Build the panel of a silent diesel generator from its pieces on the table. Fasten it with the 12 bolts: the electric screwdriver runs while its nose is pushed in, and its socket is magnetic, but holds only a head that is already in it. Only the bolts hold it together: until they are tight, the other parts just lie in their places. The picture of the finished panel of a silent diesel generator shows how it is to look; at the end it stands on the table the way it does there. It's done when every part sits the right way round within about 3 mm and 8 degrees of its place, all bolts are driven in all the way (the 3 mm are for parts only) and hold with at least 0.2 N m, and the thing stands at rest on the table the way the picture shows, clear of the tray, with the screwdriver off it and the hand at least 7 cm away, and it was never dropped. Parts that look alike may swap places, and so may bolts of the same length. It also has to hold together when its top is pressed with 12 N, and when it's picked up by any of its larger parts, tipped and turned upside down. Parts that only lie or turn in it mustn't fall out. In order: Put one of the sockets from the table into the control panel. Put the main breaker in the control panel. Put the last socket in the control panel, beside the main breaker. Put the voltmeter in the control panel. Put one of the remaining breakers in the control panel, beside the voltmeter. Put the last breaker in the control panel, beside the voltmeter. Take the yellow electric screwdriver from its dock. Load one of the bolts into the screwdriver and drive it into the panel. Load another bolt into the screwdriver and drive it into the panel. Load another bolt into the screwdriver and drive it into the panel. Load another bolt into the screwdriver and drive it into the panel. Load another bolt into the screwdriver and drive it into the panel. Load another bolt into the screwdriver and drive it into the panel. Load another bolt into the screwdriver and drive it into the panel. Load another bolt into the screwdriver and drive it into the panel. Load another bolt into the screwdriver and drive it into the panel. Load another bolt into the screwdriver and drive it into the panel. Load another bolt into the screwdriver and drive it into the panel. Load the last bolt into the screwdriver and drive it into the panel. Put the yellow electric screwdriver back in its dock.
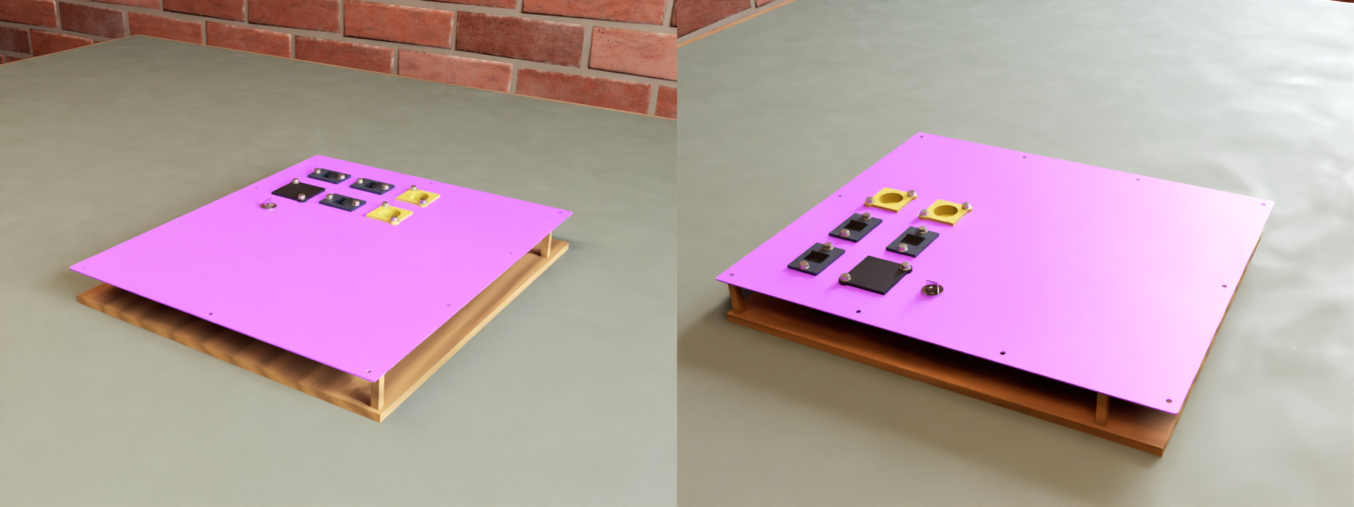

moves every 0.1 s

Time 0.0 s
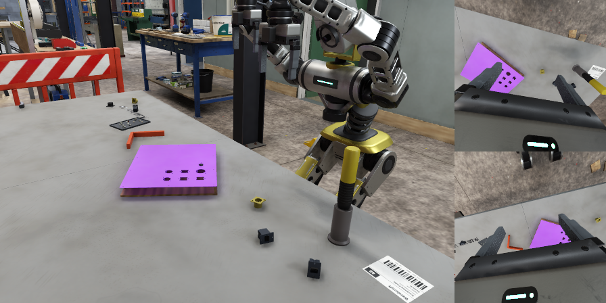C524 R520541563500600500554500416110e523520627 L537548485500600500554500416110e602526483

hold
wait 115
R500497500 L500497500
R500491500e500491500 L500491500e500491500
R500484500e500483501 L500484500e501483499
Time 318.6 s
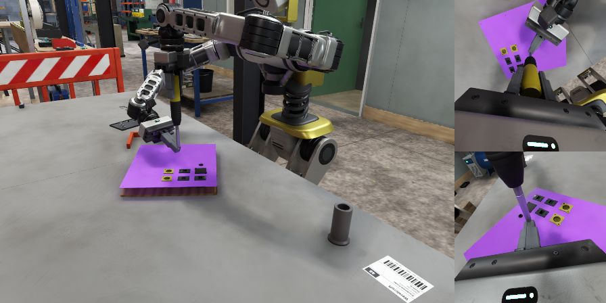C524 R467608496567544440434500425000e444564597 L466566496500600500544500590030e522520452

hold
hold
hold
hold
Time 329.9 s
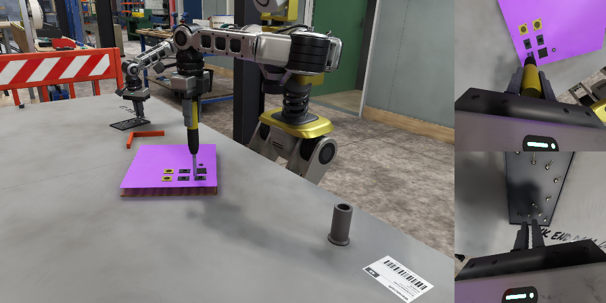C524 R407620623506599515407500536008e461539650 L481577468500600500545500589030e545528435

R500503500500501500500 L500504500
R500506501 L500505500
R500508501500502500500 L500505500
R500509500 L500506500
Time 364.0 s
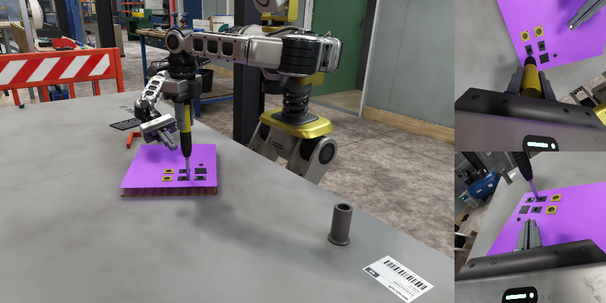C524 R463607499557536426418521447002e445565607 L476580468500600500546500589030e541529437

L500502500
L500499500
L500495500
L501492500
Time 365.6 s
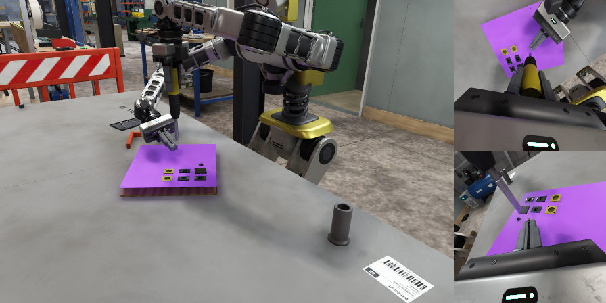C524 R463608499557536426418521447002e445565607 L465561497500600500546500589030e521518453

L498501503
hold
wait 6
L500499501
hold
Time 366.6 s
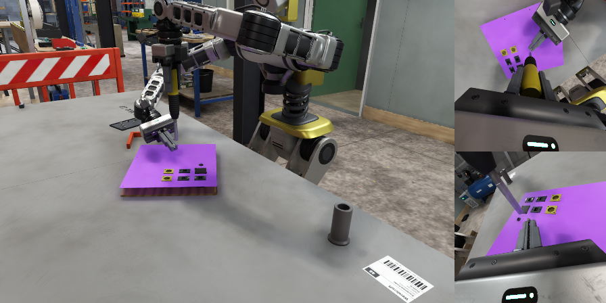C524 R463608499557536426418521447002e445565607 L465562498500600500546500589030e521519454

hold
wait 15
L497501501
L494504502
L493505502
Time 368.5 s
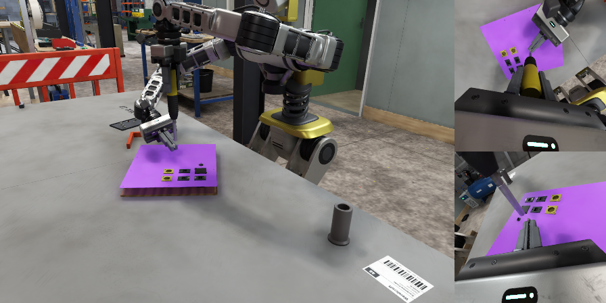C524 R463608499557536426418521447002e445565607 L464563498500600500546500589030e520519454

L495505502
L498504501
R500499500 L499503501
L500502500
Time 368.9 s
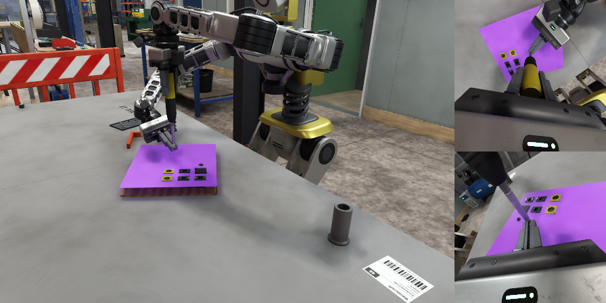C524 R463607499557536426418521447002e445565607 L462565499500600500546500589030e519520455

L500502499
hold
L499501499
L499500500
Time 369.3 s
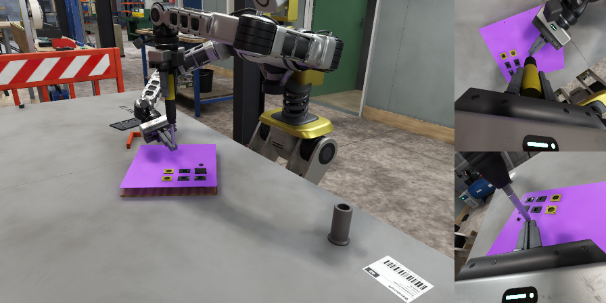C524 R463607499557536426418521447002e445565607 L462566498500600500546500589030e519521455

R500500500499500501500 L499500500
R499500500498500506500 L499500500
R498500500496500511500
R498500499495500513500
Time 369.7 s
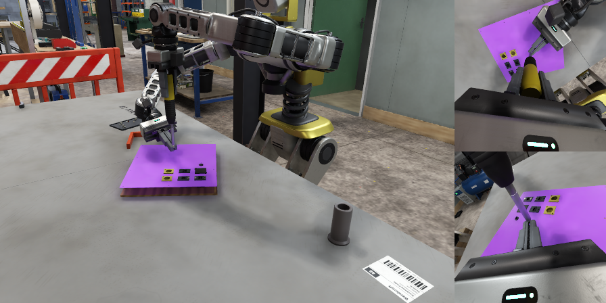C524 R463608499555538426417515446002e445564608 L462566498501600500546499589030e519521455

R499500499495500513500
R499499500497500508500 L501499501
R500499500 L501499501500496501500
L501499500500479501500
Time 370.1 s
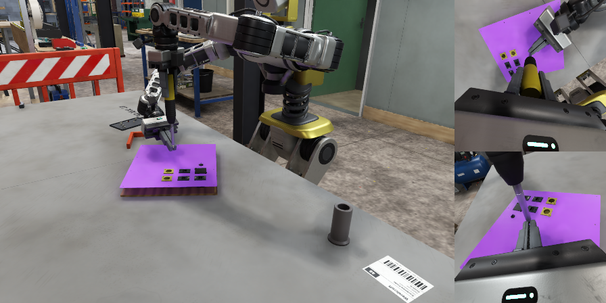C524 R462608499549542424416500446002e445563609 L462566499500600500545500589030e519520455

L500500499500460500500
L500499500500450500500
L500499500500448500500e502491501
L501499500500448500500
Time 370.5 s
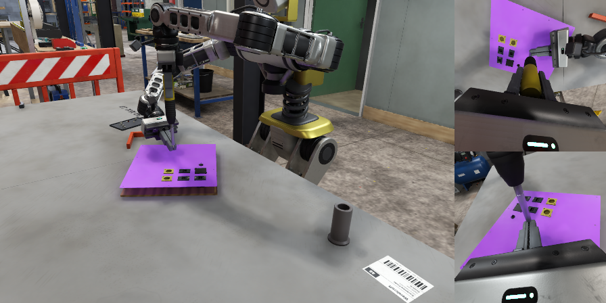C524 R462607499549541423416500446001e445564609 L462566498500600500480500598030e519518455

L501499500500454500500
L500499500500490500500
L500499500500529499500
L500499501500548499500
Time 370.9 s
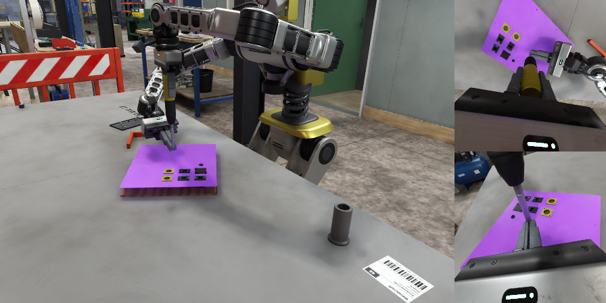C524 R462607499549541423416500446001e445564609 L462566498500600500463500593030e520518455

L500499501501552500500
L500499501501552500500
L500499501501549500500
L500499501500531500500
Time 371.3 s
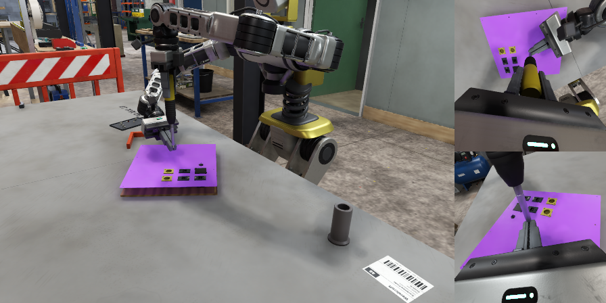C524 R462608499549542423416500446001e445563609 L462566499500600500536500593030e519520455

L500499501500512500500
hold
hold
hold
hold
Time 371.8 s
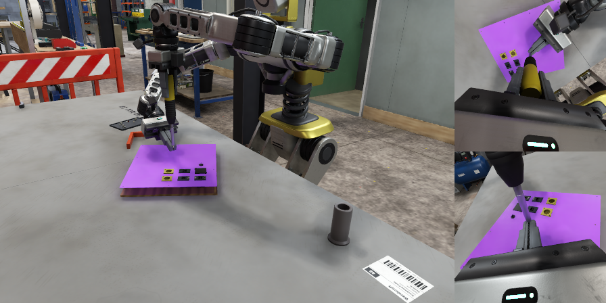C524 R462608499549542423416500446001e445564609 L462566499500600500546500589030e519520455

R500501500500500500514
R500501500500500500511
hold
hold
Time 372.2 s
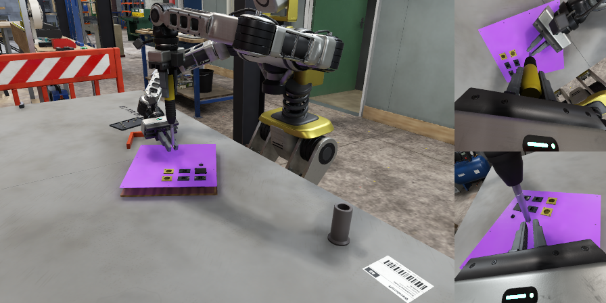C524 R462608499549542423416500446012e445564609 L462566499500600500546500589030e519521455

hold
hold
L500498500
L500496500
L500493500
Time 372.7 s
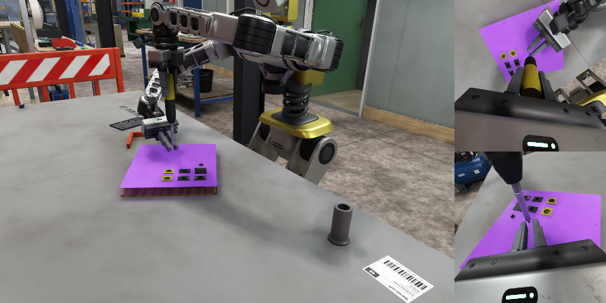C524 R462608499549542424416500446012e445564609 L462565499500600500546500589030e519520455

L500490500
L501490499
L502495495
L503501488
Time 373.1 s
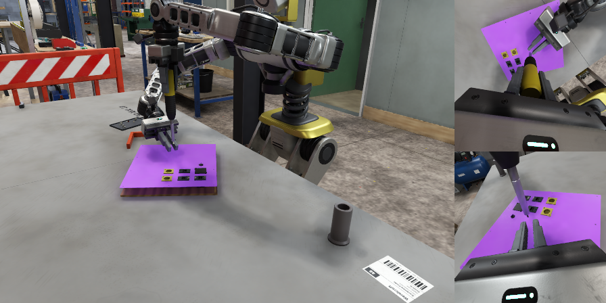C524 R462608499549542423416500446012e445564609 L463562497500600500546500589030e519519455

L505506479
L508509470
L510512462
L511514458
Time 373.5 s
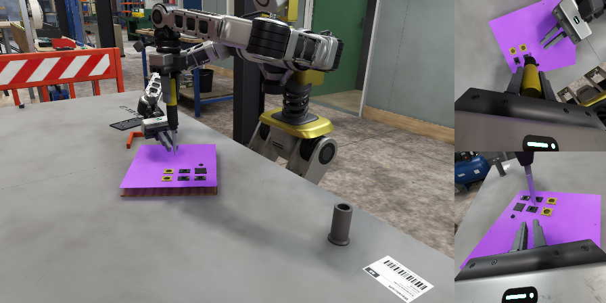C524 R462608499549542423416500446012e445564609 L466567484500600500546500589030e526522448

L510515459
L509514464
L507513473
L505511482
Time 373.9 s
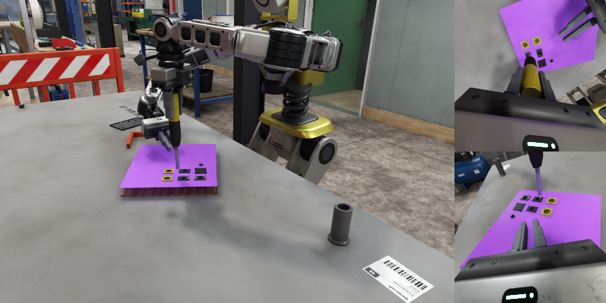C524 R462608499549542424416500446012e445564609 L469573470500600500546500589030e534526441

L503508491
L501505497
hold
hold
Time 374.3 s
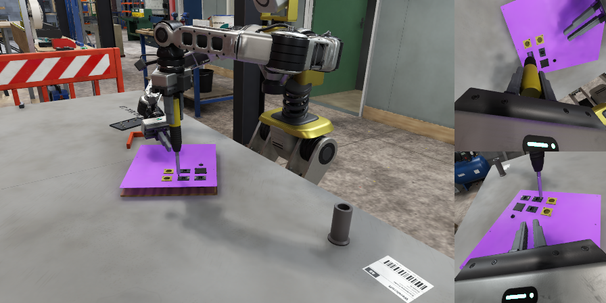C524 R462608499549542423416500446012e445564609 L470576468500600500546500589030e536528440

hold
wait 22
R500500501500500501497
R497500504501500502500
R492500510501499505500 L500500499
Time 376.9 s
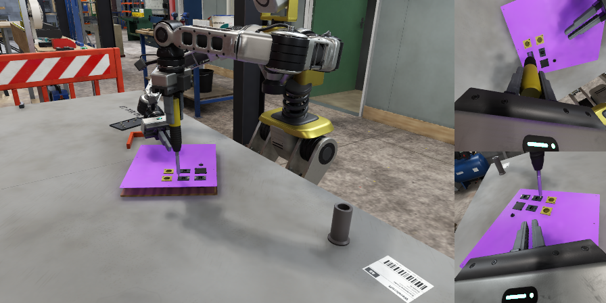C524 R461608500548543424416499446009e445563610 L470576468500600500546500589030e535528440

R485501519502497509500
R479503527503496514500 L500500500
R473503536503495517500 L500500501
R470503542504493519500e501478527 L500501501
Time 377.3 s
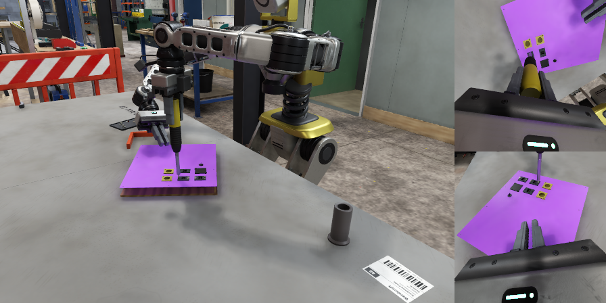C524 R452609513543556429421484440009e445557617 L469576468500600500546500589030e536528440

R468503545505492520500 L500501501e500497500
R468503545506492519500 L500501500
R468503546506491519500 L499500500
R468504547506491519500
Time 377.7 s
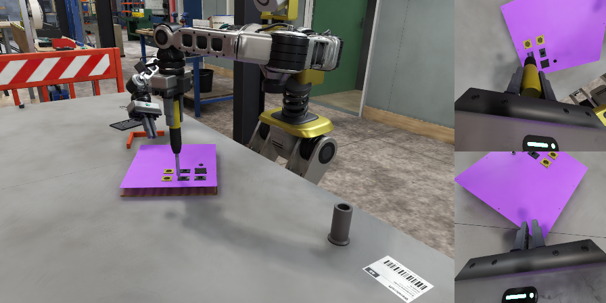C524 R438610532532572439437469429009e447549628 L469577468500600500546500589030e535527440

R467503547507490518500 L500499501
R467503546507489518500 L501499501
R466504545508489517500 L501499500
R467504545508489516500 L500499499
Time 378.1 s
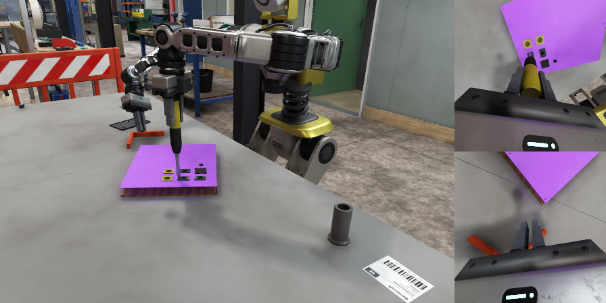C524 R424612552521585452458463417009e451545636 L470577468500600500546500589030e536527440

R468503546509488516500 L501499499
R468502546510488516500 L502499500
R468502545510487515500
R468502545510487514500 L499499500
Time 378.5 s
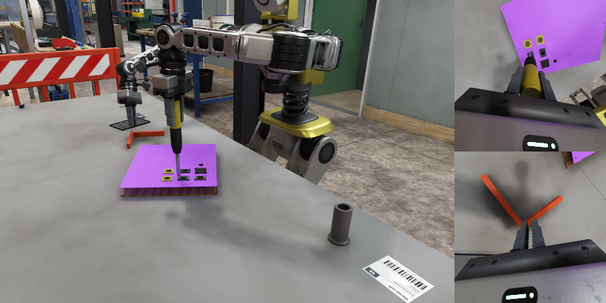C524 R413613569509593465479467408009e454542641 L470577468499600500546500589030e536527439

R468501545511487514500 L499500500
R467500545511487513500
R467500545512486512500 L500500500
R467501545512487512500
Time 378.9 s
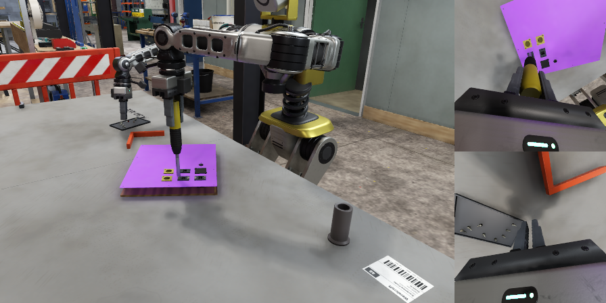C524 R397613591495598483506483402009e455541643 L470577468500600500546500589030e536528440

R470503542512488511500
R474506537511489509500
R481510527508492506500
R487513517505495504500
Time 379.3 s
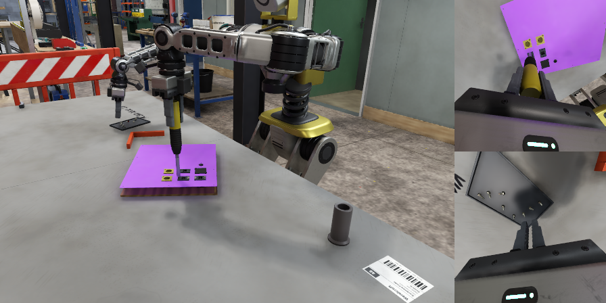C524 R387616605486599495521498402009e455542643 L469577468500600500546500589030e536528440

R494512509503497502500e497500496
R498509503
R500505500
hold
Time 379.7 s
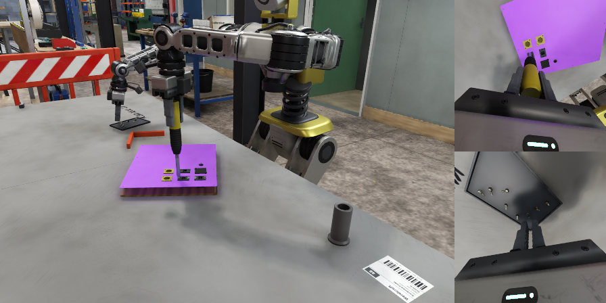C524 R386619606485599496523500403009e454542642 L469577468500600500546500589030e536527440

hold
R500499500
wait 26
R500502500 L500501500
R499504500 L500504500
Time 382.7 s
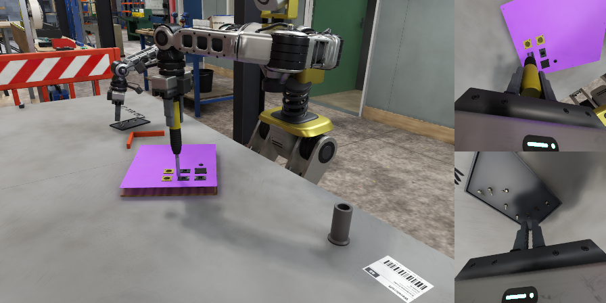C524 R386619606485599496523500403009e454542642 L469577468500600500546500589030e536527439

R499507500500501500500 L500505500
R500509500 L500505500
R500510501
R500509501 L501505500
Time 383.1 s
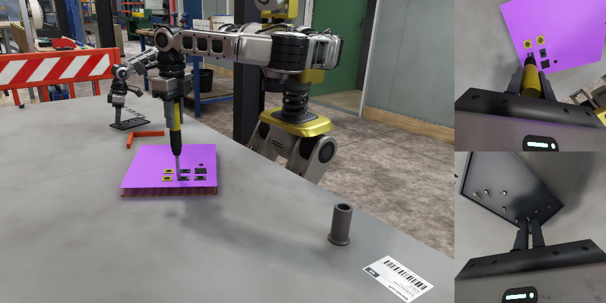C524 R386623607484599497522500402009e454543641 L469578468500600500546500589030e536528439

R500506500
R500503499 L500505500
hold
R499501500
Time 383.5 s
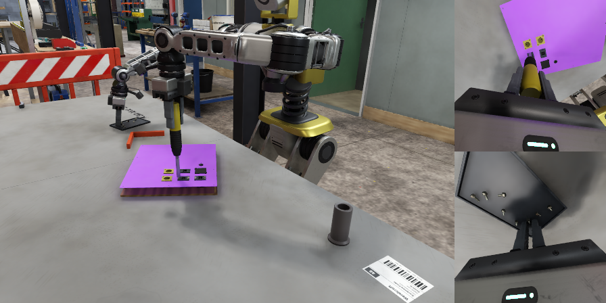C524 R386625607484599497522500402009e454544641 L469579468500600500546500589030e536528439

R499501500500500500491
hold
hold
hold
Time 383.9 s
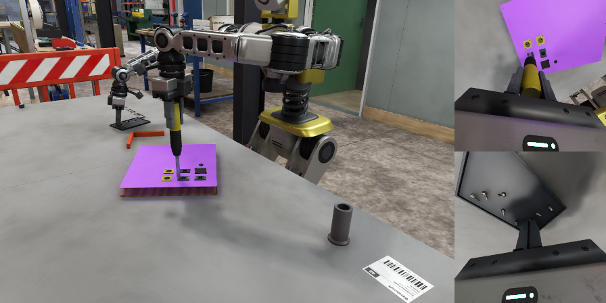C524 R386625607484599496522500402002e454544640 L470579468500600500546500589030e536528439

hold
hold
hold
R500497500
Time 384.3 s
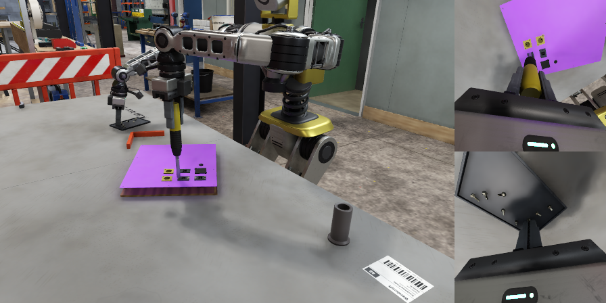C524 R386625607484599497522500402002e454544640 L470579468500600500546500589030e536528439

R500492500
R501483498 L500504500
R503476495499501498500
R510475488497503496500
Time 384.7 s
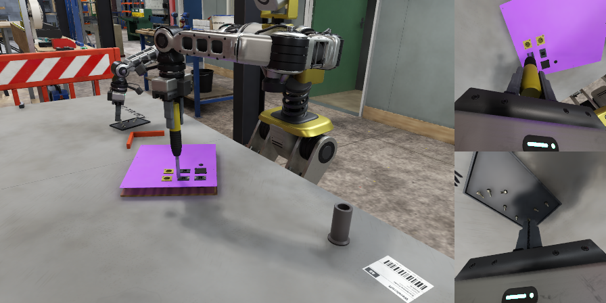C524 R387620606484599496522500402002e455542642 L469579468500600500546500589030e536528440

R517479477494504494500
R525487466492506491500 L500505500
R531494458489508488500
R534499452489509486500
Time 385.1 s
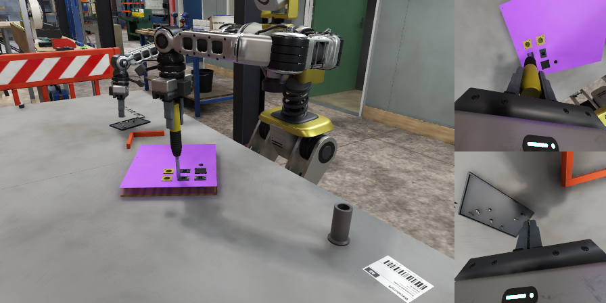C524 R395612595494599488514489402002e455541643 L469579468500600500546500589030e536528439

R535501451489509486500
R535501450489509485500
R535500452490509485500e493503490
R535499452491508485500
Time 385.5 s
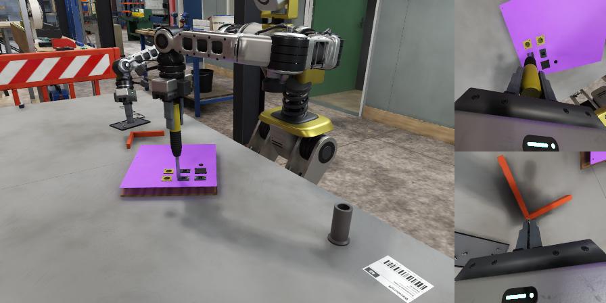C524 R409612574512595472496472404002e452543639 L469579468500600500546500589030e536528440

R534499453491508484500 L500504500
R535498453491508483500 L500504500
R534496453491508484500 L500505500
R534495452492508484500
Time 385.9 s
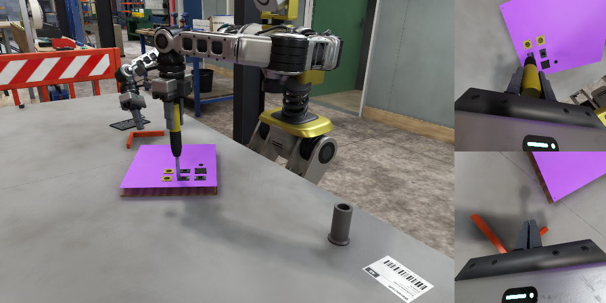C524 R426611552530584456475462411002e449546633 L469579468500600500546500589030e535528440

R535496452493507483500
R535497452493506482500e492511478
R534497453494506482500
R533497454494506482500 L500505500
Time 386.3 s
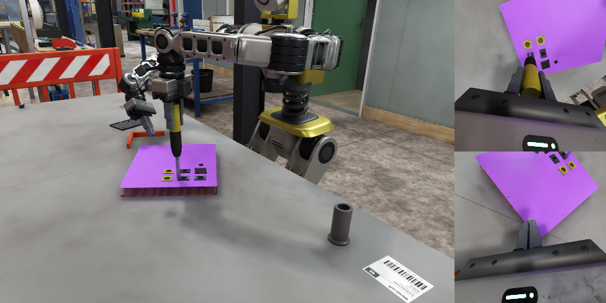C524 R441609531545570444457463418002e446551624 L469579468500600500546500589030e536528440

R533498454494506482500
R532498454495505482500
R532496453495504481500
R530497456496503482500
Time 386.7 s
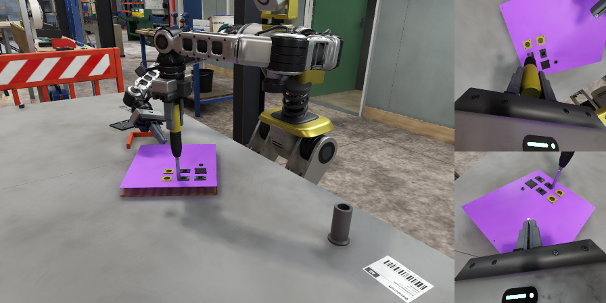C524 R455608511558551436442471424002e445560612 L469579468500600500545500589030e536528439

R526498461496503484500
R519499471497502489500e504513478
R513499481498502493500
R507500491499501496500
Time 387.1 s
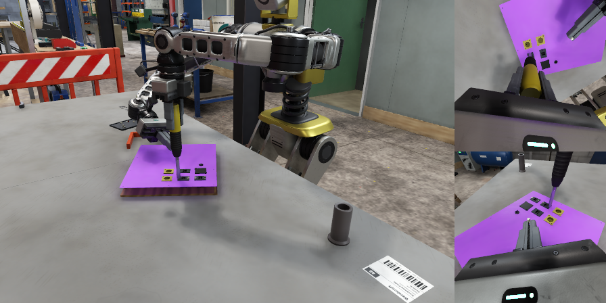C524 R463607499563538433435478427002e446567602 L469579468500600500545500589030e535528439

R503501497
hold
L499504500
hold
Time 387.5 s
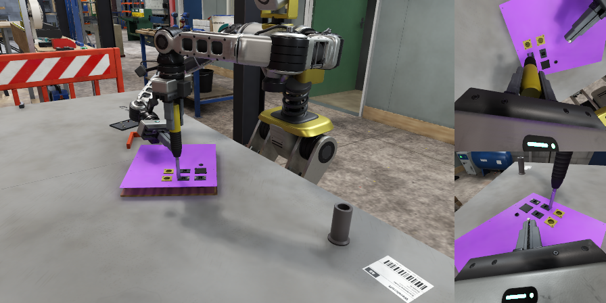C524 R464607497564536432434479427002e447567602 L469579468500600500545500589030e535528440

hold
hold
hold
hold
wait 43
